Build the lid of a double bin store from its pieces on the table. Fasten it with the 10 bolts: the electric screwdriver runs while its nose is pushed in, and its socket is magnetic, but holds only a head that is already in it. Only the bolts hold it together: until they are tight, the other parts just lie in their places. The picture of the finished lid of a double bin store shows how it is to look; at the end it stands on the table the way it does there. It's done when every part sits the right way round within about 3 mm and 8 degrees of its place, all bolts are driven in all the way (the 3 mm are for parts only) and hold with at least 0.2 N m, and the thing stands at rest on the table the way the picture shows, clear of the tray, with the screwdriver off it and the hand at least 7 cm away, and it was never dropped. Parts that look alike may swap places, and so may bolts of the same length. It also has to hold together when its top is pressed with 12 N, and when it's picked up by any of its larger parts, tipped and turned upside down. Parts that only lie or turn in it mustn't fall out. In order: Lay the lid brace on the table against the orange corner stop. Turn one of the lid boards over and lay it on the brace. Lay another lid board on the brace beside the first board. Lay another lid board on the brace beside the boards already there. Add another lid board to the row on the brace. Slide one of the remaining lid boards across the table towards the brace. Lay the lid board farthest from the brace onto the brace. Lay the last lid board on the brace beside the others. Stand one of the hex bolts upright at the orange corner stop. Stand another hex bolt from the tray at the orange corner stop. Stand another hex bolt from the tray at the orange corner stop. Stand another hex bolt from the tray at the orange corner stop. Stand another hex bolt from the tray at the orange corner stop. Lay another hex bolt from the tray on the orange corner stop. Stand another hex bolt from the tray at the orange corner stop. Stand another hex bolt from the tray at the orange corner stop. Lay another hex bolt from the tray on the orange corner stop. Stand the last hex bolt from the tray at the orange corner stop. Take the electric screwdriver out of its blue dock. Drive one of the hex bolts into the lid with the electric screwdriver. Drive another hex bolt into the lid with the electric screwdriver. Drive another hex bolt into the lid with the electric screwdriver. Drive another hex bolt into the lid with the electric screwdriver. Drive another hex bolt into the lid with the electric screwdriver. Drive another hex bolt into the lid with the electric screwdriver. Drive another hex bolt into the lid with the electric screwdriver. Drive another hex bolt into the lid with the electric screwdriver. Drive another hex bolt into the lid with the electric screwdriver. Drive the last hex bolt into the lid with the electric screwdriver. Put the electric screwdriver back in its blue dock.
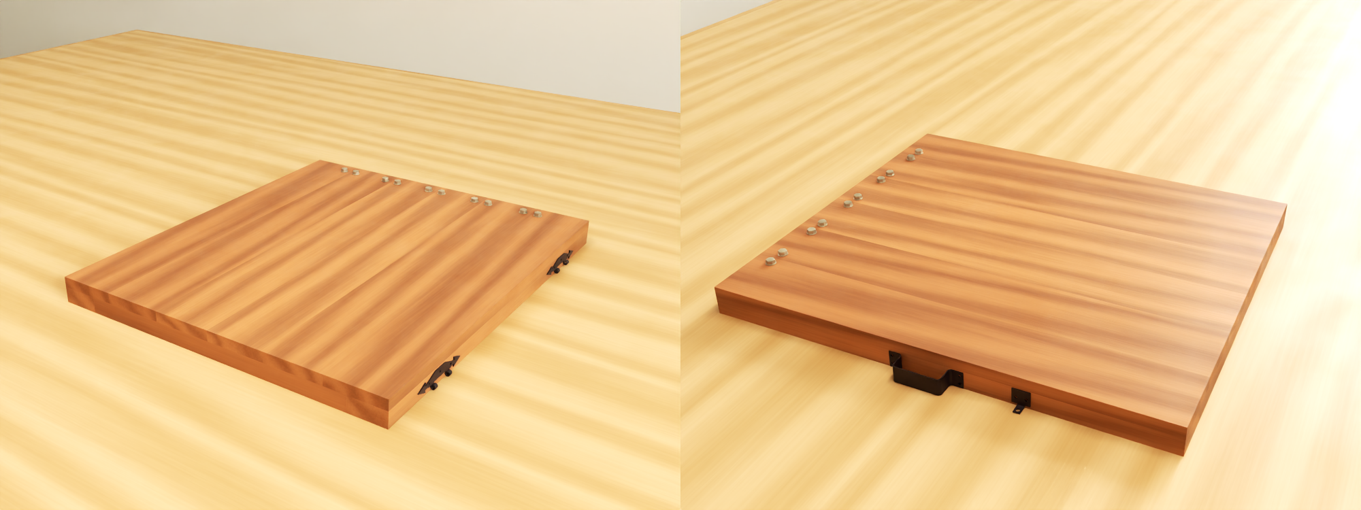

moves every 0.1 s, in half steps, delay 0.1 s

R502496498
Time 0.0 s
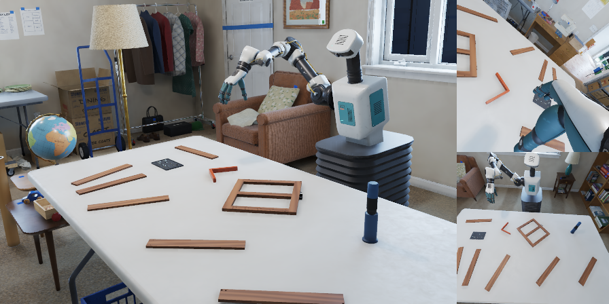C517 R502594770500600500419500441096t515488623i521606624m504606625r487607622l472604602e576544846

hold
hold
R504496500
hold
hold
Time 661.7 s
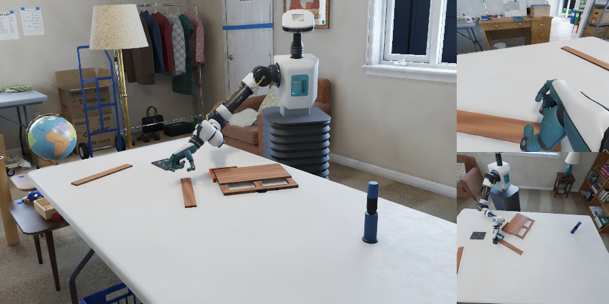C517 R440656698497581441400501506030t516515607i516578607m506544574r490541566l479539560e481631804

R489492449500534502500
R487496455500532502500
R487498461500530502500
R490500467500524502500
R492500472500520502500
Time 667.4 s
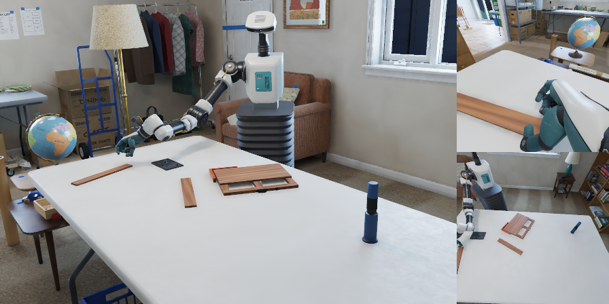C517 R364656768463581454422500562030t516515607i516578607m506544574r490541566l479539560e452626838

R502490496
R504498498
R504500500
R502498502
hold
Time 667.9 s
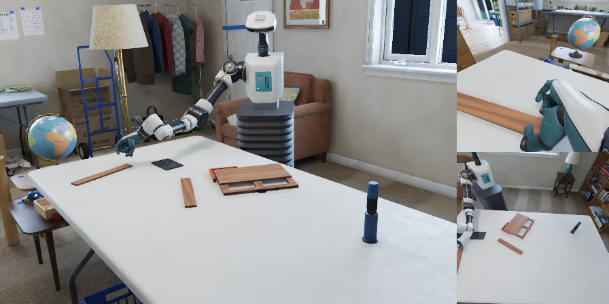C517 R364656767463581454422500562030t516515607i516578607m506544574r490541566l479539560e452625837

hold
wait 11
R504504502
R504520502498500500500
R506540504
R506550504
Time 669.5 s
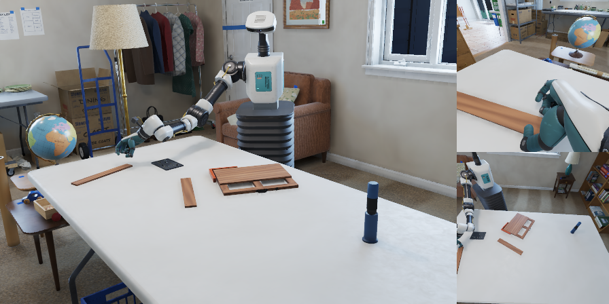C517 R364659767463581454422500562030t516515607i516578607m506544574r490541566l479539560e453626837

R506550504
R504540502
R502528504
R502518502
R502510502
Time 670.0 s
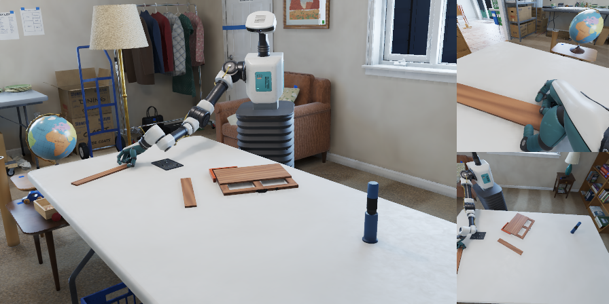C517 R364671767463581454422500562030t516515607i516578607m506544574r490541566l479539560e454626835

hold
Rt499500500
hold
hold
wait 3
Rt500502500i500499500
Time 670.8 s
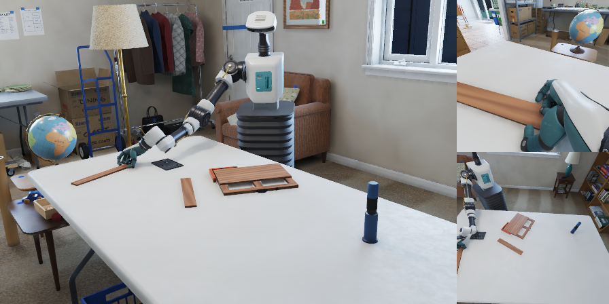C517 R364671767463581454422500562030t516515607i516578607m506544574r490541566l479539560e454625834

R504500502t500506499i500495499m500500498r500500498l500500499
Rt501510499i501491498m500500497r500500497l500500497
Rt501512498i501490497l501500497
R502498504t501509498i501494498m500500497r500500497
Rt501510498i501493498m500500497r500500497l501501498
R502496504t501512497i501490498m500500497l500500498
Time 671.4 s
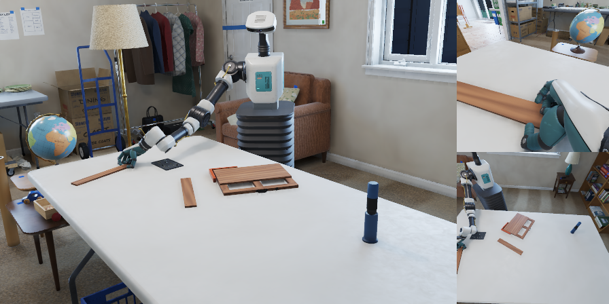C517 R364671767463581454422500562025t516519607i517573606m506544570r490541562l479539556e454626835

Rm500500497r500500497l500500498
Rm500500497l500500498
R502498504i502489497m500500497r500501497l500501498
Rm500500497l500501498
Rm500500497r500501497l500501498
Rm500501498
Rm500501498r500501498l500501499
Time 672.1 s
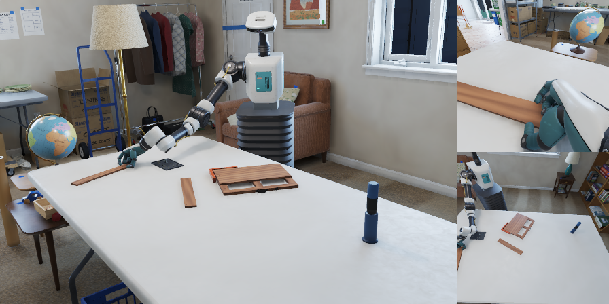C517 R364671767463581454422500562025t517519607i517573607m506545563r490542557l479541552e454626835

Rl500501499
Rr500501499
Rr500501499
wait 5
R507496512
R515494521500496500500
R526494536500492500500
R533494548500486500500
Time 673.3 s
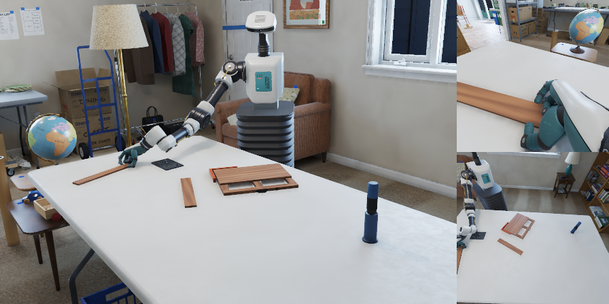C517 R367671771464581453420500560025t517519607i517573608m506545563r490543556l478542551e454631842

R538494556500484500500
R540492557500484500500i501489496
R542492559500484500500
R542494561500482500500
R540496561500482500500
